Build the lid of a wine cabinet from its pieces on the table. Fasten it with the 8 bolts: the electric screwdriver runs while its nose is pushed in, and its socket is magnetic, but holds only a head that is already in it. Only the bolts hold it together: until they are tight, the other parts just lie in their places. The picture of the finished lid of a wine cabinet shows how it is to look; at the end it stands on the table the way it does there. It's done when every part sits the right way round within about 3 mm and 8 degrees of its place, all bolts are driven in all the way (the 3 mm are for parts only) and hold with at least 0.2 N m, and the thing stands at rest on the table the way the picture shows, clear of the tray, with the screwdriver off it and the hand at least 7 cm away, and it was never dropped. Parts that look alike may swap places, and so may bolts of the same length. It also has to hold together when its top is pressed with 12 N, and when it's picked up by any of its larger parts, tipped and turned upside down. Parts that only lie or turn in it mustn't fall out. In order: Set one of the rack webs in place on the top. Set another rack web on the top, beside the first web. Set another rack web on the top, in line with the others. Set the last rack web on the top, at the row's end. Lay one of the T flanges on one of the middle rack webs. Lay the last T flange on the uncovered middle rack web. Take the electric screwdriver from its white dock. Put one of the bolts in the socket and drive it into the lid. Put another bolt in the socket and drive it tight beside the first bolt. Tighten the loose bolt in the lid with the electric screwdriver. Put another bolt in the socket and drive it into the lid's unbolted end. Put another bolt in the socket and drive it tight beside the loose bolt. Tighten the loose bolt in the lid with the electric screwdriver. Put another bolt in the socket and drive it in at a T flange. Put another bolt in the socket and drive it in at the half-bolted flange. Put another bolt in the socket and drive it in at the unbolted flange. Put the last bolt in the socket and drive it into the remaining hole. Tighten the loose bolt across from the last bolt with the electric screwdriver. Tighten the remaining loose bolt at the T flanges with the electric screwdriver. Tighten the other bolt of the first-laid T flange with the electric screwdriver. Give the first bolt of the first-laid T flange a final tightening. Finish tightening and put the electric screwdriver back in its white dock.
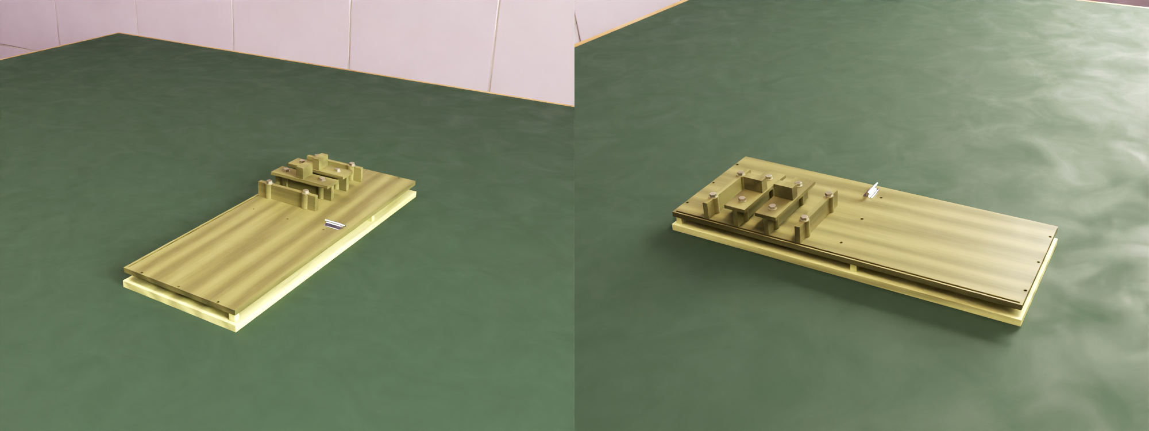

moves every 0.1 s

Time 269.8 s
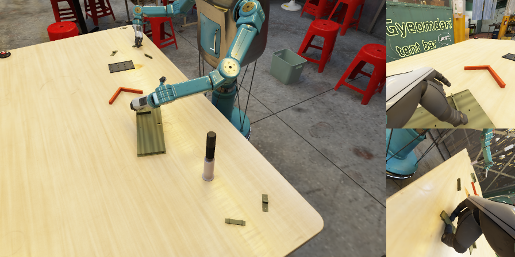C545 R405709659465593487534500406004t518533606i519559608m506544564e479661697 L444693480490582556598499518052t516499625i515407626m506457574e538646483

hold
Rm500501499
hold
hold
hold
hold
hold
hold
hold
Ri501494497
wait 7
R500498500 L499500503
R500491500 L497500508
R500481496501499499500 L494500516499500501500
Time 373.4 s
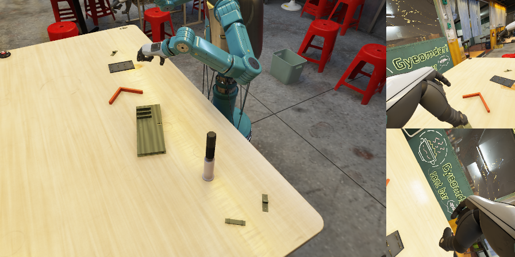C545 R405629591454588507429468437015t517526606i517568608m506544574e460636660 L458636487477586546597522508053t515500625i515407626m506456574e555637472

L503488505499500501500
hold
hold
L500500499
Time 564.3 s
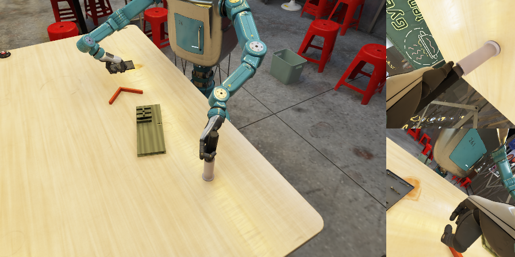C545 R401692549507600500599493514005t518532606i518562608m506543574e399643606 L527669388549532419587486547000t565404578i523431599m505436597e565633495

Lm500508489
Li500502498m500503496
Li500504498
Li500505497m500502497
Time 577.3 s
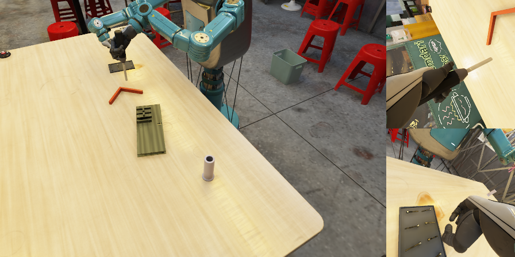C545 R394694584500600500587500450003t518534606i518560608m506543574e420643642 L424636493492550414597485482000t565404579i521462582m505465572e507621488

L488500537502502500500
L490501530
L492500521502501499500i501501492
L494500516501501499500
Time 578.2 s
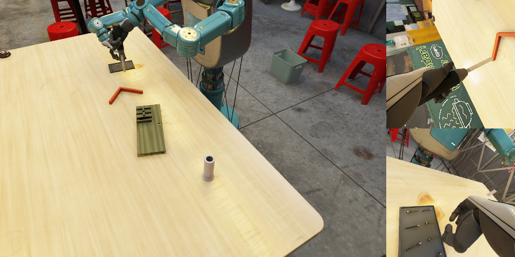C545 R394694584500600500587500450003t518534606i518560608m506543574e420643642 L418636508490551415597485479000t565404579i521462581m505466571e497621496

hold
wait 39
R500500501500504500500
R499501502499511500500
R498501503499517500500
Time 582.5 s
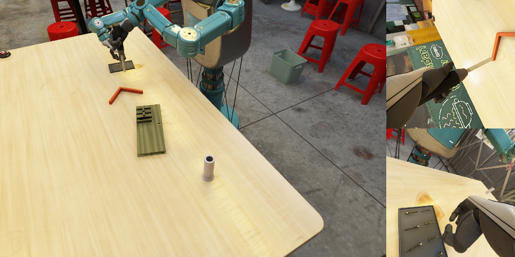C545 R394694584500600500583500444003t518534606i518560608m506543574e420644645 L418636508490552415597485479000t565404579i521462581m505466571e497621496

R497501504500519500500
R498501503500520500500
R498501503499520500500
R498502504499519500500
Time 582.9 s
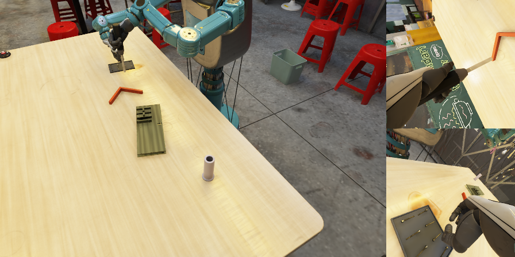C545 R393695585500600500564500423003t518534606i518560608m506543574e421648654 L418636508490552415597485479000t565404579i521462581m505466571e497621496

R498501504499519500500
R499501503499519500500
R498501503499519500500
R498501503500519500500
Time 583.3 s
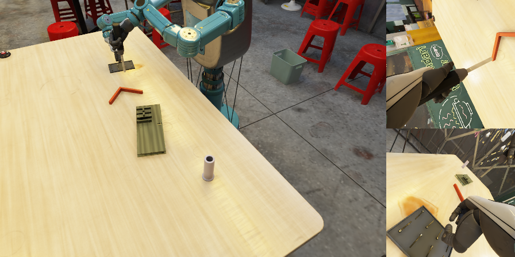C545 R393695586500600499541499409003t518534606i518560608m506543574e423652663 L418636508490552415597485479000t565404579i521463581m505466571e497621496

R498501503500520500500e504503519
R499501502499520500500
R498500503499519500500
R498500503499519500500
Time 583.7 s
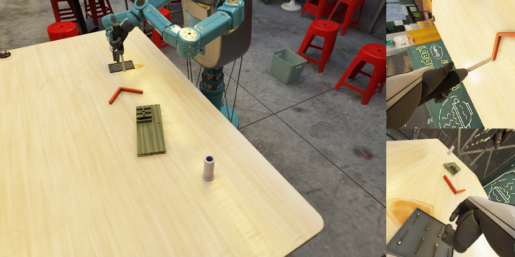C545 R392696587499600499513499401003t518534606i518560608m506543574e425653670 L418636508490552415597485479000t565404579i521463581m505466571e497621496

R498501503500519500500
R499501503500519500500
R499500503500519500500
R499500503499520501500
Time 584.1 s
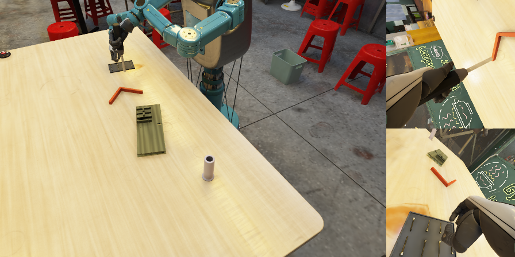C545 R391696589499600499486499401003t518534606i518560608m506543574e428655675 L418636508490551415597485479000t565404579i521463581m505466571e497621496

R499501503499520501500 Li500501492
R499501503499519500500
R499501503500519500500
R499501503500519500500
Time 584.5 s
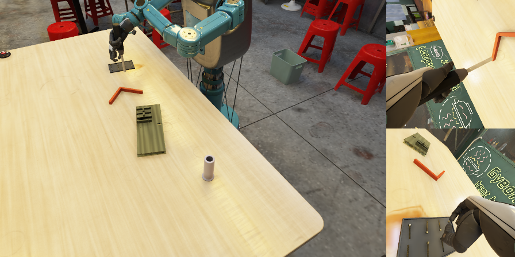C545 R390696590498600498459498409003t518534606i518560608m506543574e431657678 L418636508490551415597485479000t565404579i521463581m505466571e497621496

R499501502500520500500
R499501502499520500500
R499501502499519500500
R499502502500519500500
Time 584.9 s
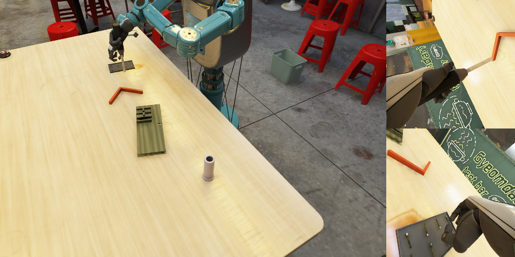C545 R390697591498600498435497424003t518534606i518560608m506543574e434661677 L418636508490551415597485479000t565404579i521463581m505466571e497621496

R499502501500519500500
R499501501500519500500
R499501502500520501500
R500502502500520501500
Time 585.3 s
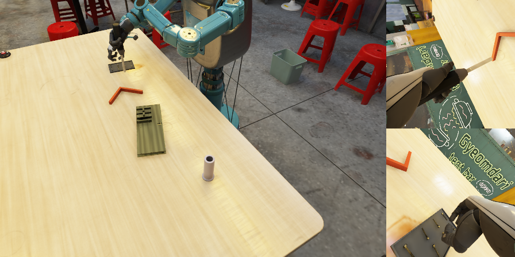C545 R389697591497600499416497445003t518534606i518560608m506543574e436665673 L418636508490551415597485479000t565404579i521463581m505466571e497621496

R500503502500519500500
R499503501500519500500
R499503501500519500500
R500505500500517500500
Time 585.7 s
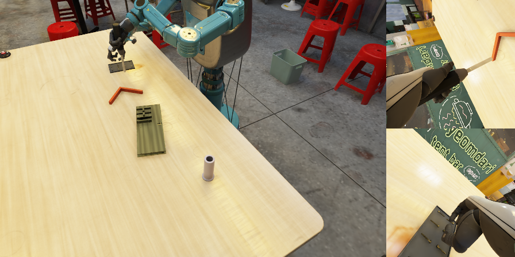C545 R389698592497600499404496471003t518534606i518560608m506543574e439668667 L418636508490551415597485479000t565404579i521463581m505466571e497621496

R500508500500513500500
R500507500500507501500
R500503500501503501500
hold
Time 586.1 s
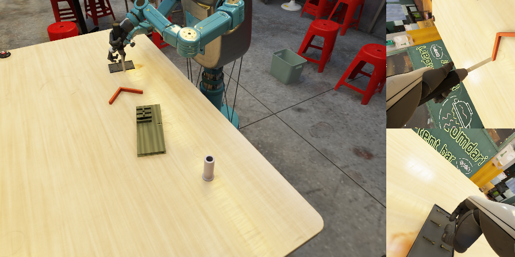C545 R389701592496600499402496483003t518534606i518560608m506543574e440670664 L418636508490551415597485479000t565404579i521463581m505466571e497621496

R500500500500500500500
hold
hold
hold
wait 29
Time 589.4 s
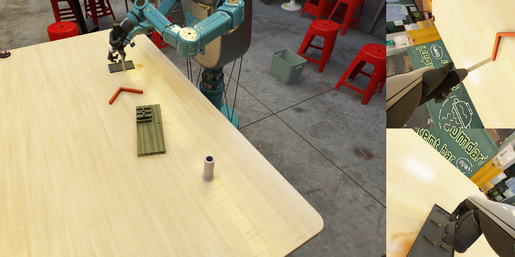C545 R389701592496600500402496483003t518534606i518560608m506543574e440670664 L418636508490551415597485479000t565404579i521463581m505466571e497621496

R500501498
R502506494
R503511490
R502514491500499499500
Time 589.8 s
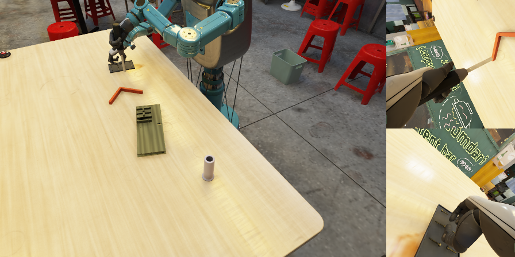C545 R389704589496600500402496483003t518534606i518560608m506543574e441671662 L418636508490551415597485479000t565404579i521463581m505466571e497621496

R501515494
R500513497
R500510499
hold
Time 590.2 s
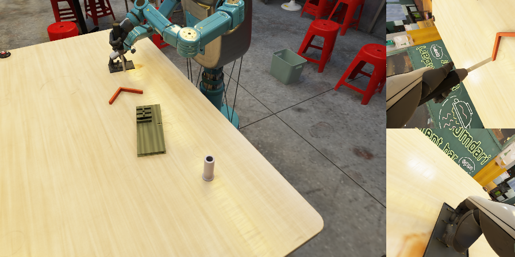C545 R389709588497600500402497482003t518534606i518560608m506543574e442672660 L418636508490551415597485479000t565404579i521463581m505466571e497621496

hold
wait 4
R500501500
hold
R500501500
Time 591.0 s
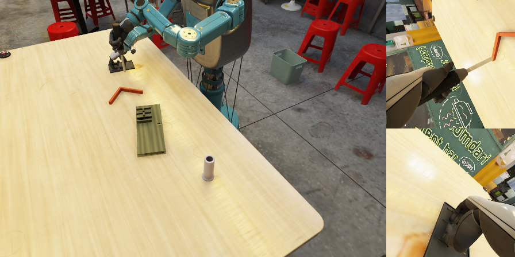C545 R389709588497600500402497482003t518534606i518560608m506543574e442672661 L418636508490551415597485479000t565404579i521463581m505466571e497621496

R500501500t500502500i500499500
Rt500505500i501495500
R500501500
R500501500i501495500
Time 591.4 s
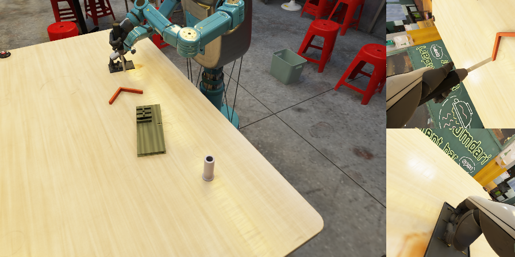C545 R389709588497600499402497482000t518538606i519556608m506543574e443672661 L418636508490551415597485479000t565404579i521463581m505466571e497621496

R501502500i500495500
Rt500501500
Rt500503500
Rt500500499i500499499
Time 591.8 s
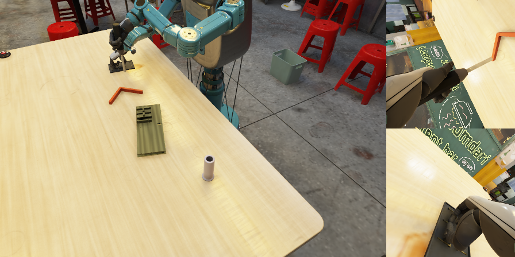C545 R389709588497600499402497482000t518539606i519552608m506543574e443672661 L418636508490551415597485479000t565404579i521463581m505466571e497621496

Rt500502498i500498498m500500498
Rm500500497
Rt500503499i500497499m500500497
Rm500500497
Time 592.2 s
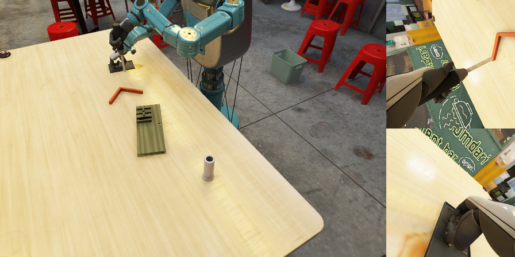C545 R390710588497600499402497482000t518539605i519552607m506543571e443672661 L418636508490551415597485479000t565404579i521463581m505466571e497621496

Rm500500497e515510491
Rm500500497
Rm500500497
Rm500501498
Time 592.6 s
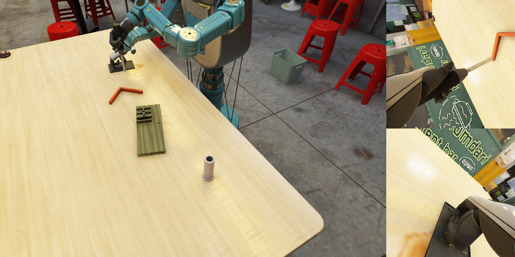C545 R390709588497600499402497482000t517539606i519552607m507543568e446675658 L418636508490551415597485479000t565404579i521463581m505466571e497621496

Rm500501498
Rt501502499
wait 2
R500500501
R500499501
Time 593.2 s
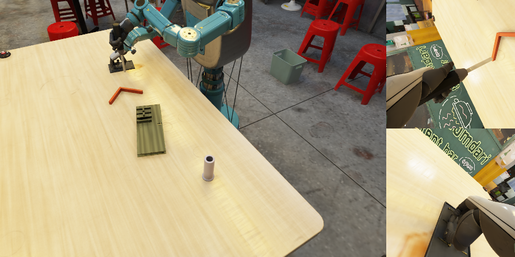C545 R390709588497600499402497482000t518539605i519552607m507544566e446675658 L418636508490551415597485479000t565404579i521463581m505466571e497621496

R500496501
R499492500
R499489500t500503499i501497498
R500488500i501496498m500500499
